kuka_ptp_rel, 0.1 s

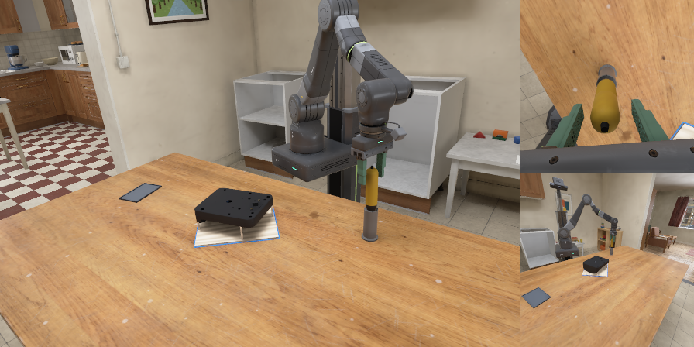R joints -76 44 70 1 67 -16, 257 537 200, -2 0 -100, 100 2 -2, 60. Torso joints 449. Base. Camera 969 1173 630, -45 -80 -40, -85 52 -8

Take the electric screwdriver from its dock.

PTP_REL {A1 0.02, A2 0.50, A3 0.63, A4 0.01, A5 -1.13, A6 -0.05}
GRIP(45.6)
